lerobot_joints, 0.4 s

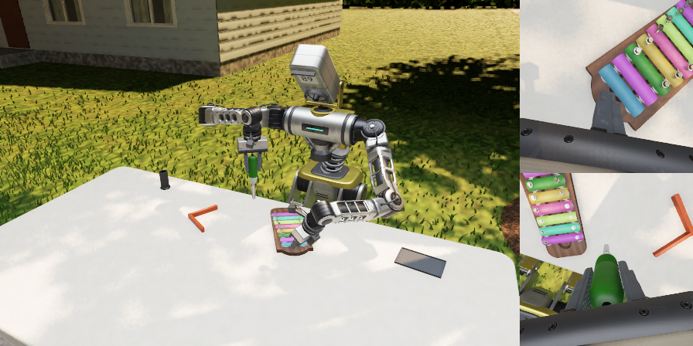R joints 98 43 -79 119 -76 102 36, 356 -141 222, -1 -1 -100, 67 -75 0, 36. L joints 48 29 -42 80 -100 92 112, 485 114 39, -12 -52 -85, -97 23 0, 0. Torso joints 338. Base. Camera 1456 612 835, -75 -50 -43, -54 84 -2
{"right_j1.pos": 98.5, "right_j2.pos": 42.8, "right_j3.pos": -79.2, "right_j4.pos": 118.7, "right_j5.pos": -76.2, "right_j6.pos": 101.9, "right_j7.pos": 36.1, "right_grip.pos": 33, "left_j1.pos": 48.0, "left_j2.pos": 28.9, "left_j3.pos": -42.4, "left_j4.pos": 80.1, "left_j5.pos": -100.2, "left_j6.pos": 91.9, "left_j7.pos": 111.6, "left_grip.pos": 0, "t1.pos": 337.8, "forward.pos": 0.0, "left.pos": 0.0, "turn_left.pos": 0.0}

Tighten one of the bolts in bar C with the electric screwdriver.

{"right_j1.pos": 99.2, "right_j2.pos": 29.3, "right_j3.pos": -80.3, "right_j4.pos": 119.3, "right_j5.pos": -75.7, "right_j6.pos": 98.6, "right_j7.pos": 39.7, "right_grip.pos": 24, "left_j1.pos": 47.8, "left_j2.pos": 28.8, "left_j3.pos": -42.5, "left_j4.pos": 80.0, "left_j5.pos": -100.3, "left_j6.pos": 91.7, "left_j7.pos": 111.4, "left_grip.pos": 0, "t1.pos": 338.4, "forward.pos": -0.1, "left.pos": 0.0, "turn_left.pos": 0.0}
